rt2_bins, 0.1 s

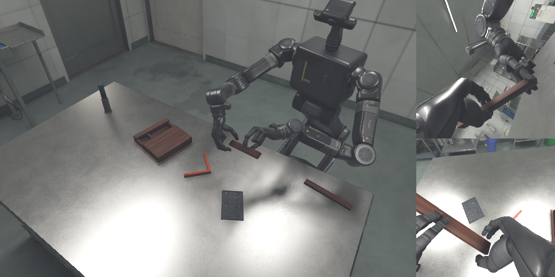R 597 -51 189, -45 54 -72, 86 4 -51, 44, tips 15 18 124, 24 77 126, 6 76 125, -10 40 66, -21 39 60. L 611 47 244, 87 -1 -50, -43 50 -75, 8, tips 15 -34 124, 23 -57 126, 6 -57 125, -10 -43 56, -22 -42 51. Base. Camera 1282 555 1059, -49 -55 -68, -75 66 1

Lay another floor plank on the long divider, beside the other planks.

0 128 128 127 128 128 128 138 128 128 128 128 128 128 128 128 128 128 128 128 128 128 128 128 128 128 128 128 128 255 128 128 128 128 128 128 128 128 128 128 128 128 128 128 128 128 128 128
